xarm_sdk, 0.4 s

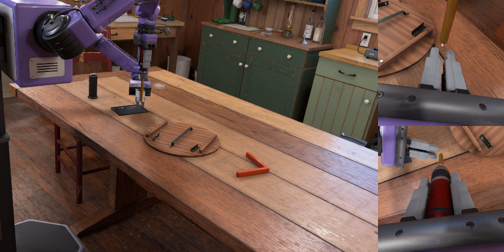R 471 -59 268, 0 0 -100, -7 -100 0, 31. L 482 -38 94, -48 -80 -35, -86 51 0, 10. Base. Camera -372 -1288 639, 62 68 -38, 76 -63 12
right.set_servo_cartesian([471.4, -58.7, 267.7, -180.0, 0.0, -4.0])
right.set_gripper_position(280)
left.set_servo_cartesian([482.4, -37.6, 93.9, -179.6, -69.6, -121.3])
left.set_gripper_position(89)
base.move(0.0, 0.0, 0.0)

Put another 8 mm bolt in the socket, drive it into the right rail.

right.set_servo_cartesian([465.7, -81.6, 265.4, -180.0, 0.0, -2.2])
right.set_gripper_position(0)
left.set_servo_cartesian([499.4, -4.0, 89.1, -140.9, -54.8, -167.1])
left.set_gripper_position(90)
